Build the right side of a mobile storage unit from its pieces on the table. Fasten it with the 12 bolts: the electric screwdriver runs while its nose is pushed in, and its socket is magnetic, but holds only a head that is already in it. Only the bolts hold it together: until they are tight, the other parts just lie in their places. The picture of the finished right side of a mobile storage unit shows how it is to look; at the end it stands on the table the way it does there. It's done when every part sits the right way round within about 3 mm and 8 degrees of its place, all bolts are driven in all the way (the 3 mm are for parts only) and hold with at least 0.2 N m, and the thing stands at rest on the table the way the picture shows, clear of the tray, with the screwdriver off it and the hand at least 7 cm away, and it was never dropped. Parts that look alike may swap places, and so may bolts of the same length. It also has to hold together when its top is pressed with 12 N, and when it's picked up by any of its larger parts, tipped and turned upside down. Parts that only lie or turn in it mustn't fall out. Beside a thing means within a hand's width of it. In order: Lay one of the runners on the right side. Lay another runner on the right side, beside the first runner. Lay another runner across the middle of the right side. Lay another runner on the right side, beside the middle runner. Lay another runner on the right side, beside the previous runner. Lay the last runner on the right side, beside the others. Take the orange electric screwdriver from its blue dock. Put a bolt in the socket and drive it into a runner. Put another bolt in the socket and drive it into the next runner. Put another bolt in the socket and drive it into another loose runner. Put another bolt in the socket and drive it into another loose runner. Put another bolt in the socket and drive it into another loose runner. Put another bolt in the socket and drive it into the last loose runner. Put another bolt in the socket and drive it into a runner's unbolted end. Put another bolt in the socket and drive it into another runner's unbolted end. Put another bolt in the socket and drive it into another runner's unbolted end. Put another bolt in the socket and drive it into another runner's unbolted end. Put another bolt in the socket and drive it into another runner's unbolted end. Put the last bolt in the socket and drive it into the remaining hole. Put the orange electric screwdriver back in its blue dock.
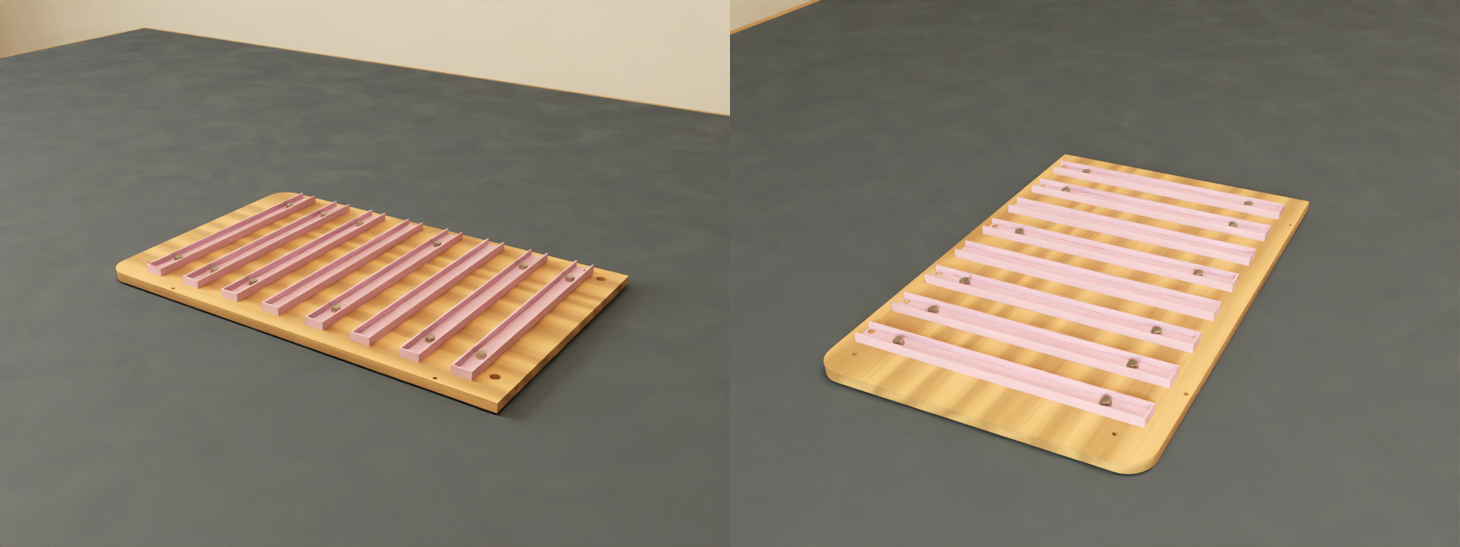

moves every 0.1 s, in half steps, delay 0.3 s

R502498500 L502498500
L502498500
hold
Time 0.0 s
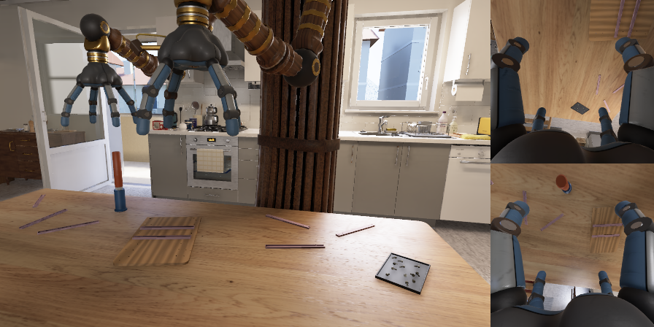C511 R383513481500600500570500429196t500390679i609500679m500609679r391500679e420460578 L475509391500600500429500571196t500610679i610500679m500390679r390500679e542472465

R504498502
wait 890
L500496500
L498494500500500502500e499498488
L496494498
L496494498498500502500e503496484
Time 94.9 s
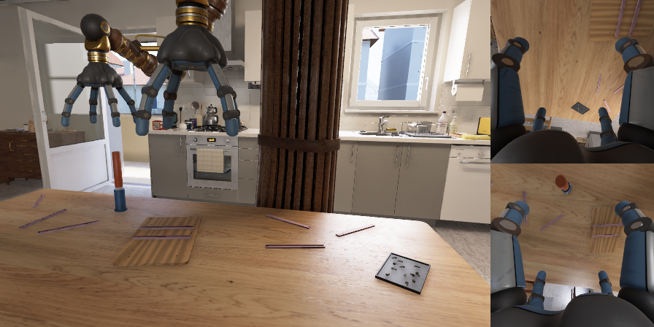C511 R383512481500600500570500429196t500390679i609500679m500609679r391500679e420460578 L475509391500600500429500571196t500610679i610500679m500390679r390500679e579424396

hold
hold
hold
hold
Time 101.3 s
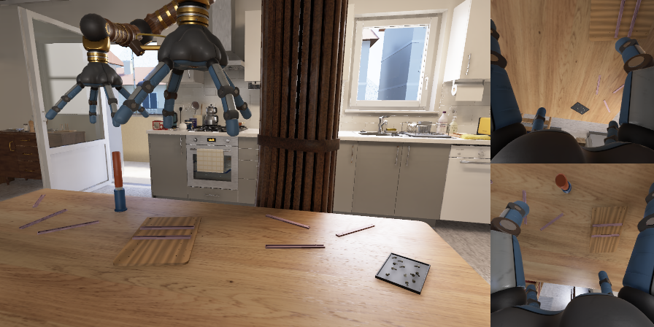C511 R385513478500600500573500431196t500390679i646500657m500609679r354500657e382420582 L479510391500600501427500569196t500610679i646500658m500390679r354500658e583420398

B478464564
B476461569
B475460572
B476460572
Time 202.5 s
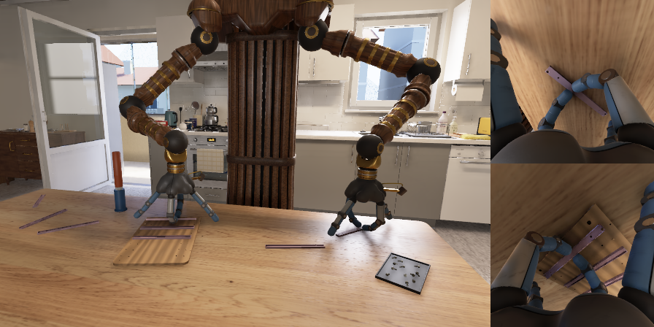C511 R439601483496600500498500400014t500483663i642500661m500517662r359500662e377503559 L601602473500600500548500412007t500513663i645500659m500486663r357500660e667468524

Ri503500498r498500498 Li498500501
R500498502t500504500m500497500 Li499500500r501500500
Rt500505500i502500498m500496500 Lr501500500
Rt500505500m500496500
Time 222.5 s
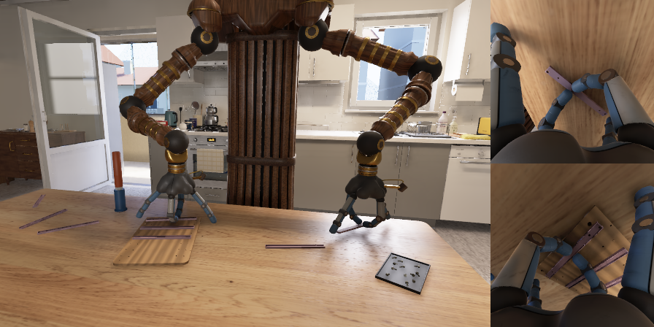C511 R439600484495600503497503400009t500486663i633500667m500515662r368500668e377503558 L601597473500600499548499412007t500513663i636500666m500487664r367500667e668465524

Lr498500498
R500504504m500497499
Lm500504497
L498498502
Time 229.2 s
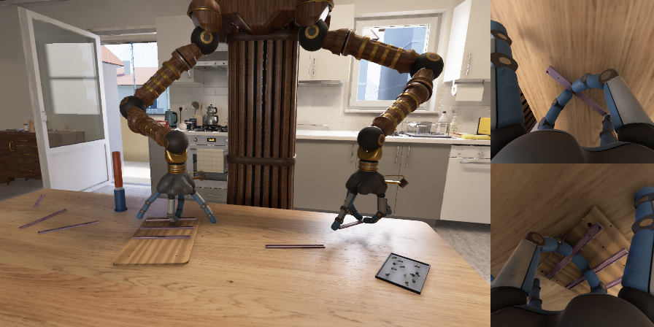C511 R439600484496600504497503400008t500486662i633500667m500514662r368500668e377503558 L602595473500600500548500412007t500513663i637500665m500487663r368500669e669463524

hold
hold
hold
hold
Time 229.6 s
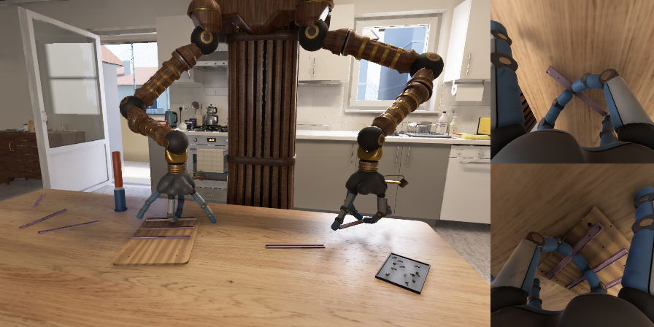C511 R439600484496600504497503400008t500486662i633500667m500514662r368500668e377503558 L602595473500600500548500412007t500513663i637500665m500487663r368500669e669463524

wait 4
Rm500496497
hold
hold
hold
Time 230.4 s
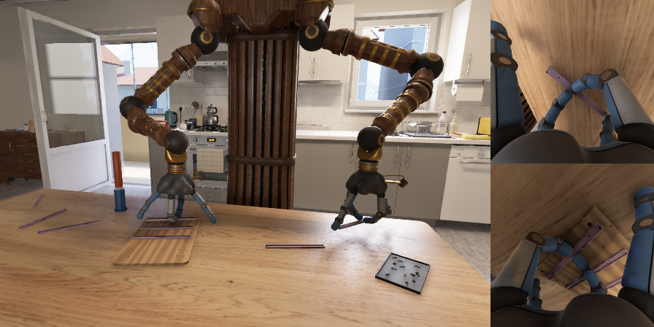C511 R439600484496600504497503400008t500486662i633500667m500514662r368500668e377503558 L602595473500600500548500412007t500513663i637500665m500487663r368500669e669463524

hold
Lm500503498
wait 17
Lt500497498
hold
hold
hold
hold
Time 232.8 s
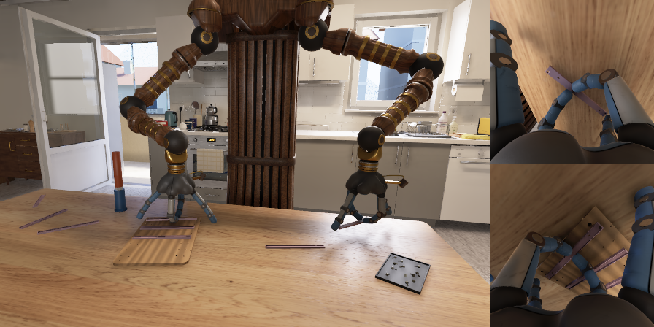C511 R439600484496600504497503400008t500486662i633500667m500514662r368500668e377503558 L602595473500600500548500412007t500513663i637500665m500487663r368500669e669463524

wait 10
Lm500503498
hold
hold
hold
hold
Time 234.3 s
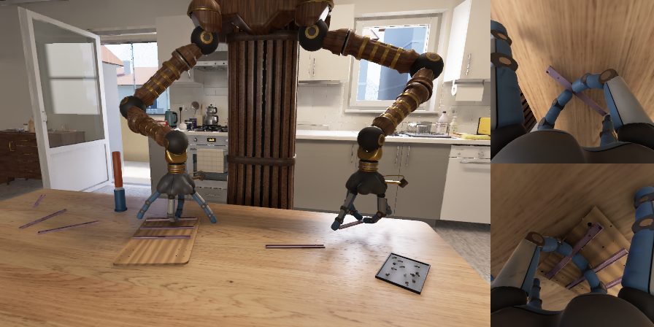C511 R439600484496600504497503400008t500486662i633500667m500514662r368500668e377503558 L602595473500600500548500412007t500513663i637500665m500487663r368500669e669463524

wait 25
R500502502
R500498502
R500496502t500501500m499497498
R500496502
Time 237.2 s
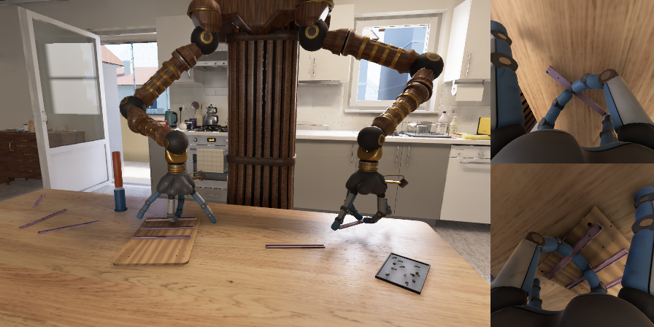C511 R439600484496600504497503400008t500486662i633500667m500514662r368500668e377503558 L602595473500600500548500412007t500513663i637500665m500487663r368500669e669463524

R500494502 Lt500497497
R500492502m500498499
R498492502t500502499
R498492502 Lm500503498
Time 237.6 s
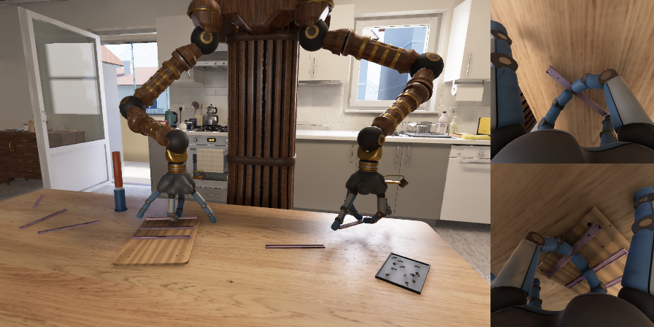C511 R439599484495600504497503400007t500486663i632500668m499513661r368500668e377503558 L602595473500600500548500412007t500513663i637500665m500487663r368500669e669463524

Lt500498499
hold
Rt500502498m501499500
hold
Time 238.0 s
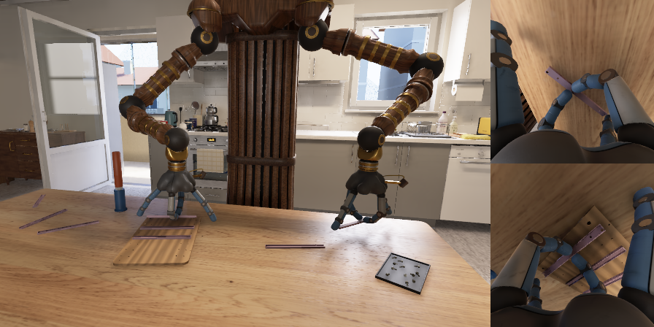C511 R439598484495600504497503400007t500486663i632500668m499512661r368500668e377503558 L602595473500600500548500412007t500512662i637500665m500486663r368500669e669463524

hold
hold
hold
hold
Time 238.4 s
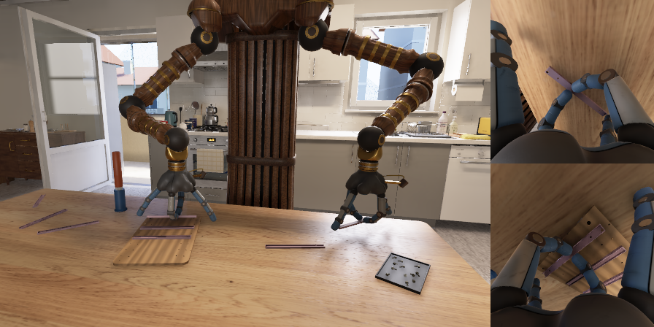C511 R439598484495600504497503400007t500486663i632500668m500513661r368500668e377503558 L602595473500600500548500412007t500512663i637500665m500486663r368500669e669463524

hold
Lm500504497
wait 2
Rm501499500
Rt500503498
hold
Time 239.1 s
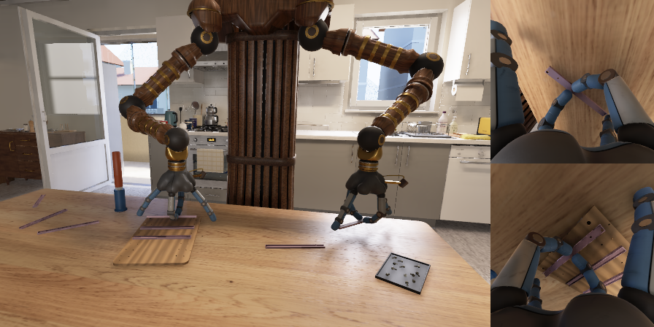C511 R439598484495600504497503400007t500486663i632500668m500513661r368500668e377503558 L602595473500600500548500412007t500513663i637500665m500486663r368500669e669463524

hold
hold
hold
hold
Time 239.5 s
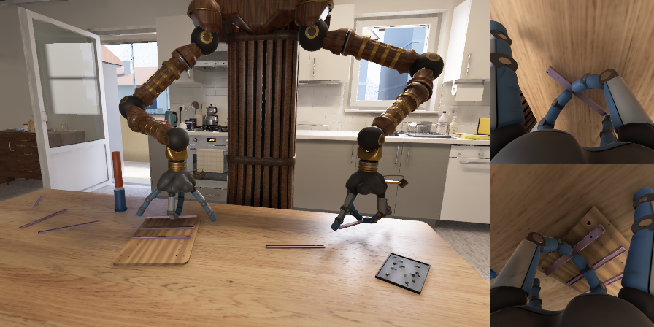C511 R439598484495600504497503400007t500487663i632500668m500513662r368500668e377503558 L602595473500600500548500412007t500513663i637500665m500486663r368500669e669463524

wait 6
Rm500499500
hold
hold
hold
hold
hold
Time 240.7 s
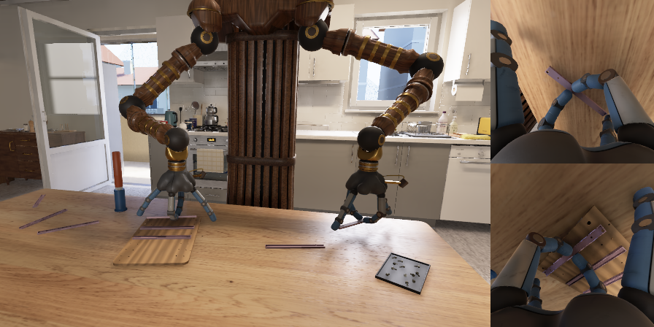C511 R439598484495600504497503400007t500487663i632500668m500513663r368500668e377503558 L602595473500600500548500412007t500513663i637500665m500486663r368500669e669463524

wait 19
Rm501498499
hold
hold
hold
Rm500498499
hold
hold
hold
hold
hold
hold
hold
hold
hold
hold
hold
hold
hold
hold
hold
hold
hold
hold
Lt500499499
hold
hold
Lt500498499m500504497
hold
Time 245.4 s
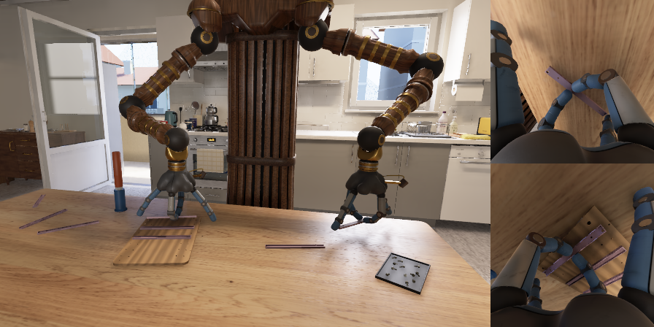C511 R439598484495600504497503400007t500487663i632500668m500513663r368500668e377503558 L602595473500600500548500412007t500513663i637500665m500486663r368500669e669463524

hold
hold
Lm500503498
hold
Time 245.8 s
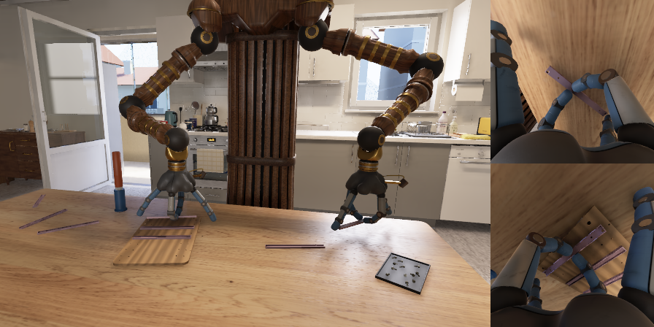C511 R439598484495600504497503400007t500487663i632500668m500513663r368500668e377503558 L602595473500600500548500412007t500513664i637500665m500487662r368500669e669463524

hold
Lt500497498
hold
hold
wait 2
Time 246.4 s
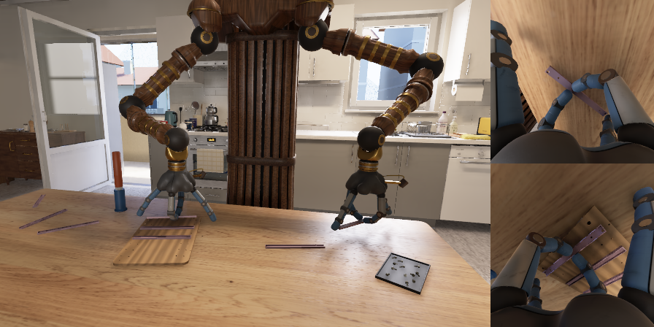C511 R439598484495600504497503400007t500487663i632500668m500513663r368500668e377503558 L602595473500600500548500412007t500513664i637500665m500487663r368500669e669463524

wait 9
Lm500503499
hold
hold
Lt500498498
Lm500504497
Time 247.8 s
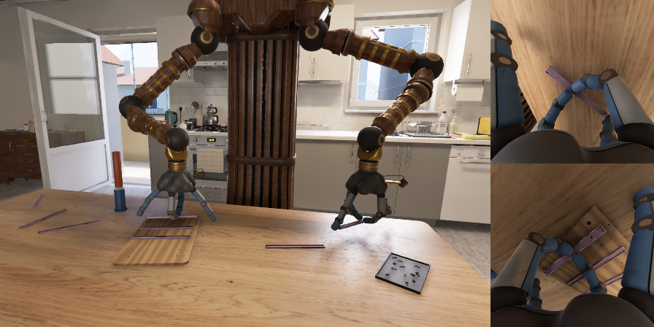C511 R439598484495600504497503400007t500487663i632500668m500513663r368500668e377503558 L602595473500600500548500412007t500512663i637500665m500486664r368500669e669463524

hold
hold
hold
hold
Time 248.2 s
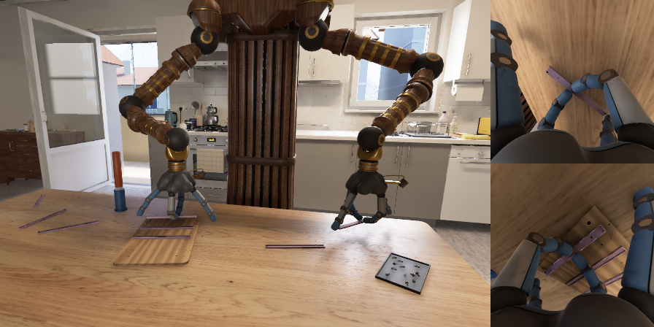C511 R439598484495600504497503400007t500487663i632500668m500513663r368500668e377503558 L602595473500600500548500412007t500513663i637500665m500486663r368500669e669463524

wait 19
Rm501498498
hold
Rm501498499
hold
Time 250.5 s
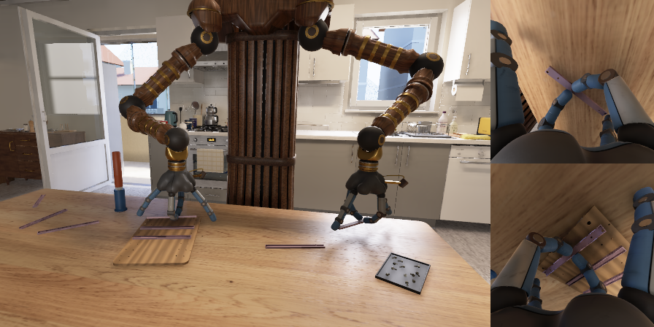C511 R439598484495600504497503400007t500487663i632500668m500513663r368500668e377503558 L602595473500600500548500412007t500513663i637500665m500486663r368500669e669463524

hold
hold
hold
hold
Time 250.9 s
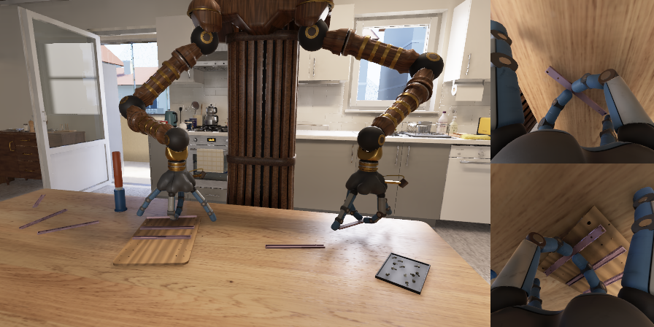C511 R439598484495600504497503400007t500487663i632500668m500513662r368500668e377503558 L602595473500600500548500412007t500513663i637500665m500486663r368500669e669463524

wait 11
Lm500504497
hold
hold
hold
hold
hold
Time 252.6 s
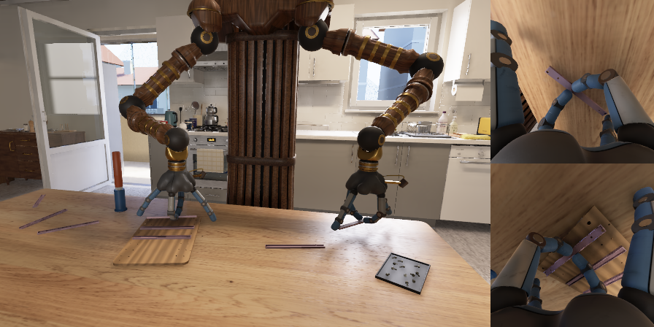C511 R439598484495600504497503400007t500487663i632500668m500513662r368500668e377503558 L602595473500600500548500412007t500513663i637500665m500487663r368500669e669463524

hold
hold
hold
hold
hold
Rm500498499
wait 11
Rm500499499
hold
hold
hold
hold
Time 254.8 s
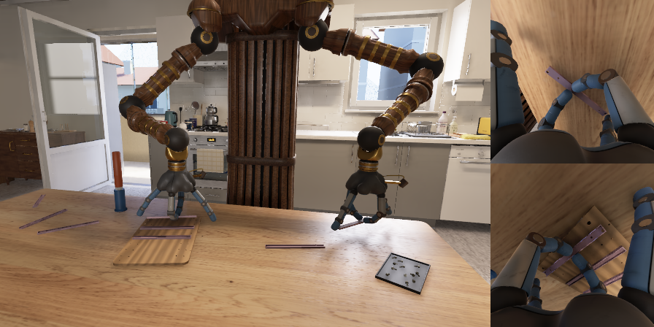C511 R439598484495600504497503400007t500487663i632500668m500513662r368500668e377503558 L602595473500600500548500412007t500513663i637500665m500487663r368500669e669463524

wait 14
Rm501499500
hold
Lt500498499
hold
Rm500498499
Lt500498498
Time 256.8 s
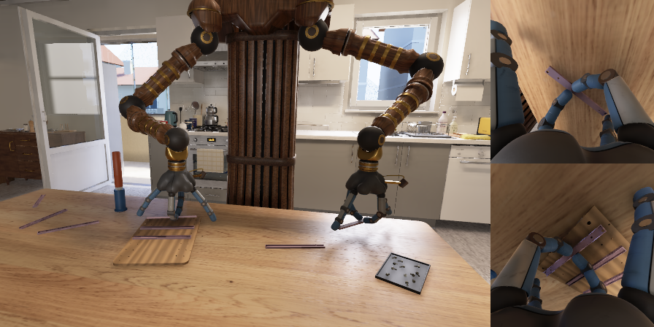C511 R439598484495600504497503400007t500487663i632500668m500514663r368500668e377503558 L602595473500600500548500412007t500513663i637500665m500487663r368500669e669463524

hold
hold
hold
hold
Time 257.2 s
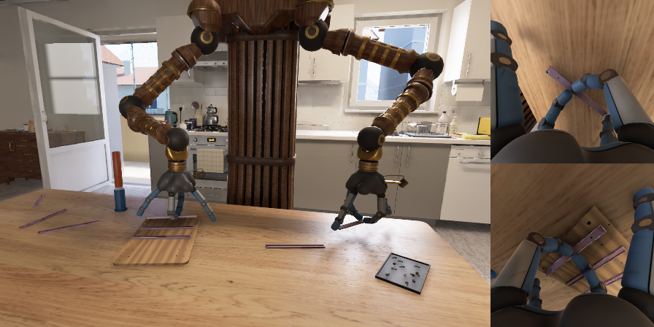C511 R439598484495600504497503400007t500487663i632500668m500514663r368500668e377503558 L602595473500600500548500412007t500513663i637500665m500487663r368500669e669463524

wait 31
Lm500503498
hold
hold
hold
hold
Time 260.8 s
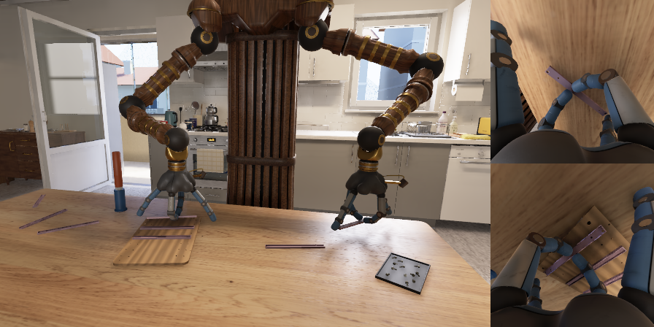C511 R439598484495600504497503400007t500487663i632500668m500514663r368500668e377503558 L602595473500600500548500412007t500513663i637500665m500487663r368500669e669463524

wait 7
R498498504498500498500m500497499
R498498504496498496500
R498500502494498495500
R498502502494498495500
R498504502
R498506502498498498500
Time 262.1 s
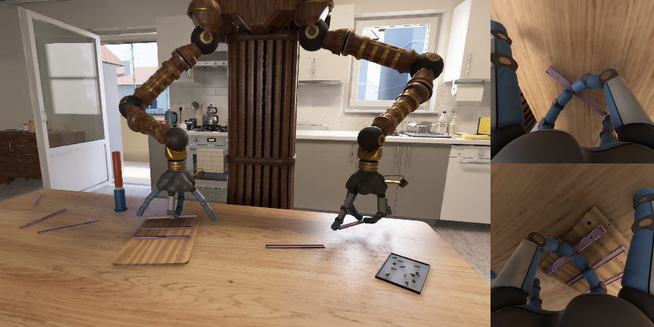C511 R439598484497600502498502400007t500487663i632500668m500513663r368500668e376503560 L602595473500600500548500412007t500513663i637500665m500487663r368500669e669463524

R500508502
R500508502e503496494
Le498506502
Rm500498499
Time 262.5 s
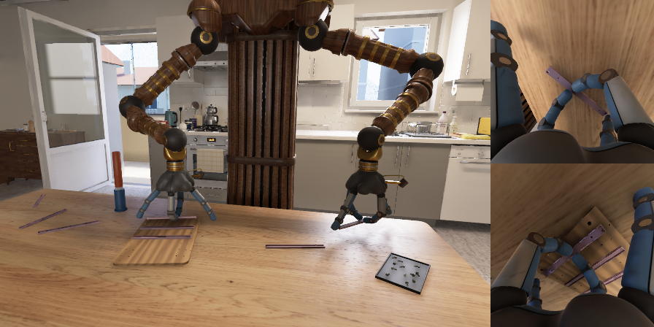C511 R439600484499600500499500400007t500487663i632500668m500513663r368500668e376503562 L602595473500600500548500412007t500513663i637500665m500487663r368500669e669463524

Rt500501500m500499500
Rt500499500m500501500 Lt500497498
hold
Rt500497500m500502500
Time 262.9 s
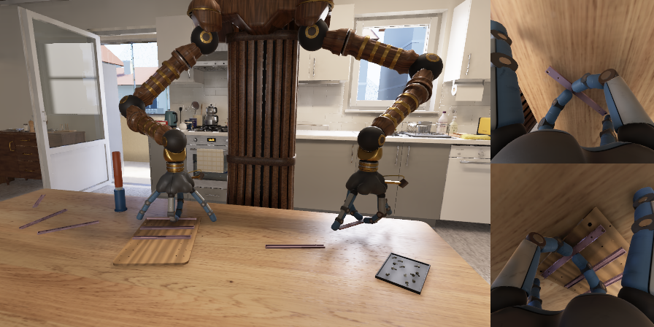C511 R439600484499600500499500400007t500487663i632500668m500513663r368500668e376502561 L602595473500600500548500412007t500513663i637500665m500487663r368500669e669464525

Rt500497500m500503500
Rt500494500i501500499m500505500r499500499
Ri507500495m500505500r493500495
Ri510500492r489500492
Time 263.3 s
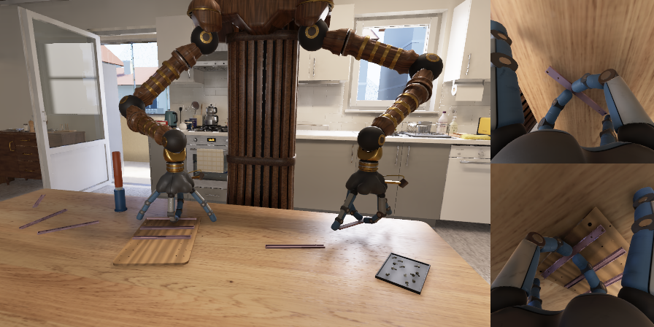C511 R439600484499600500499500400011t500485662i632500668m500515663r368500668e376503561 L602595473500600500548500412007t500513663i637500665m500486663r368500669e669464525

Ri511500492
Ri508500494r492500494
hold
Ri501500499
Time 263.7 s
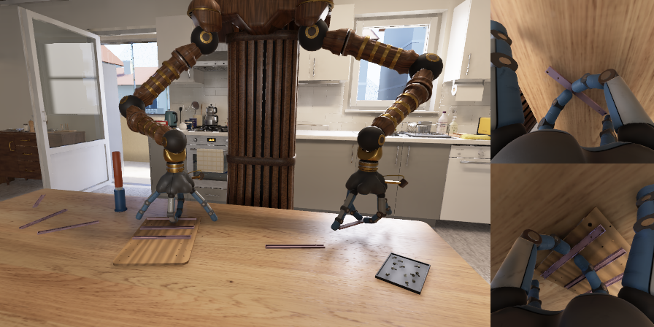C511 R439600484499600500499500400020t500480662i639500663m500520663r361500663e376503561 L602595473500600500548500412007t500513663i637500665m500486663r368500669e669464525

Rr499500499
R498498502
Ri502500498
Ri503500497
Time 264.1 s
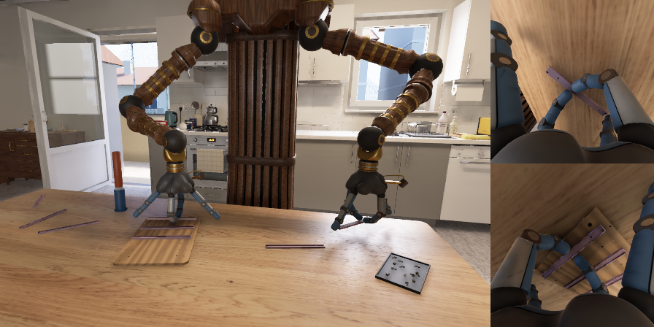C511 R439600484499600500499500400020t500480662i644500659m500520663r354500658e376503561 L602595473500600500548500412007t500513663i637500665m500486663r368500669e669464525

R500498502r498500498
hold
Ri504500496
Rr497500497
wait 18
Lt500498498
hold
hold
hold
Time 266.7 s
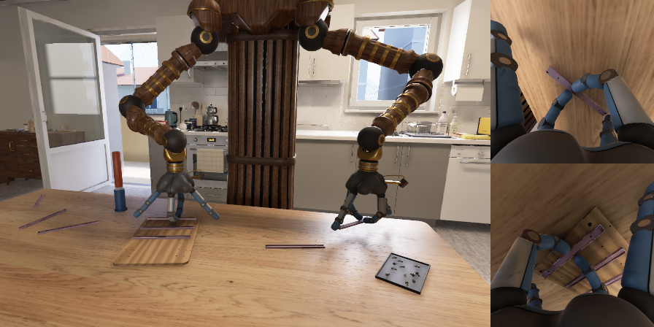C511 R439600484499600500499500400020t500480662i643500660m500520663r356500660e376502561 L602595473500600500548500412007t500513663i637500665m500486663r368500669e669464525

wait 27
Lm500504497
hold
Lt500498499
hold
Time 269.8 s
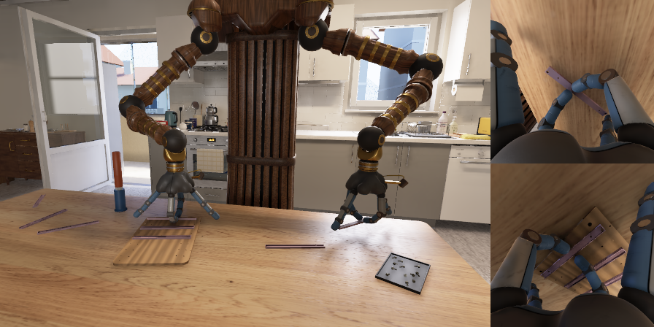C511 R439600484499600500499500400020t500480662i643500660m500520663r356500660e376502561 L602595473500600500548500412007t500513663i637500665m500487663r368500669e669464525

hold
hold
Lm500503498
hold
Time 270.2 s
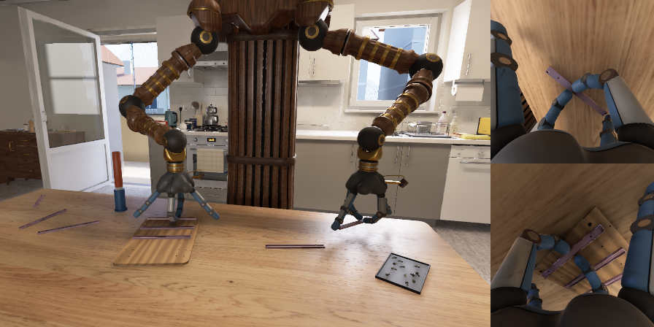C511 R439600484499600500499500400020t500480662i643500660m500520663r356500660e376502561 L602595473500600500548500412007t500513663i637500665m500487663r368500669e669464525

hold
hold
Lt500497498
hold
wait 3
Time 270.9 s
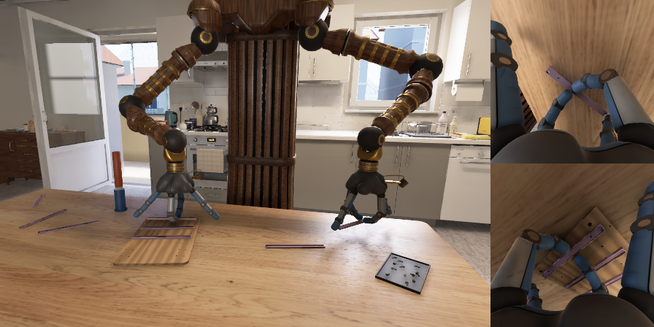C511 R439600484499600500499500400020t500480662i643500660m500520663r356500660e376502561 L602595473500600500548500412007t500513663i637500665m500487663r368500669e669464525

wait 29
Lm500503499
hold
Lm500503498
hold
Lt500498498
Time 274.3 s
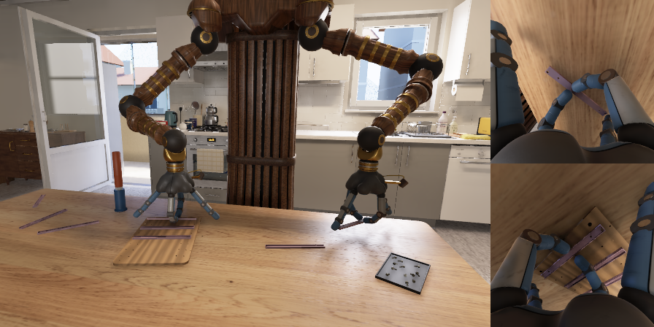C511 R439600484499600500499500400020t500480662i643500660m500520663r356500660e376502561 L602595473500600500548500412007t500512663i637500665m500486664r368500669e669464525

hold
hold
hold
hold
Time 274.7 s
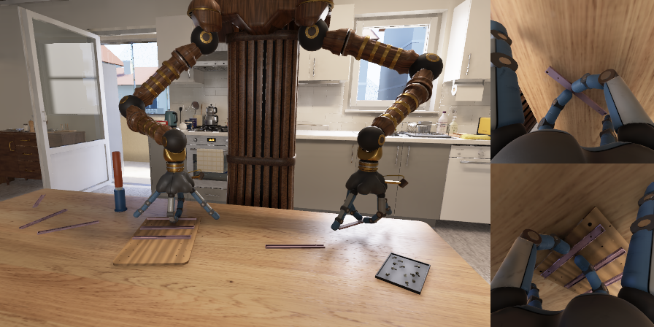C511 R439600484499600500499500400020t500480662i643500660m500520663r356500660e376502561 L602595473500600500548500412007t500512663i637500665m500486664r368500669e669464525

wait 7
Lm500504497
hold
hold
hold
hold
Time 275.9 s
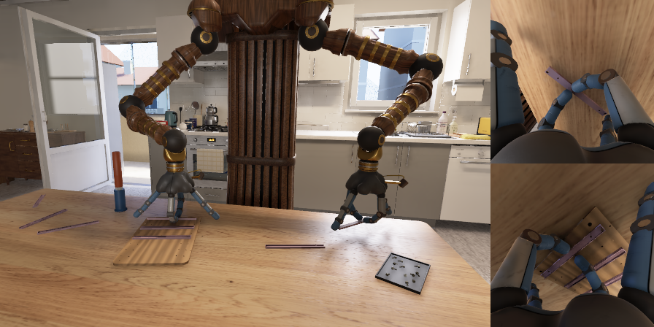C511 R439600484499600500499500400020t500480662i643500660m500520663r356500660e376502561 L602595473500600500548500412007t500513663i637500665m500486663r368500669e669464525

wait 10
R496498502
R490494501500498498500 Lt500498499
R486494501
R484496503500498498500
R486500503
